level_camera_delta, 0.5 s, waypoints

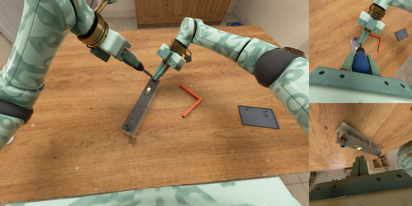R 8 398 386, -59 70 -41, 57 0 -82, 2. L -74 266 330, 45 84 32, 71 -11 -70, 37. Base. Camera 514, 0 84 54, 100 0 0

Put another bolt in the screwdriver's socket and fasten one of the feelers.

R496492498500500500499 L500500500500500500490 B500500500
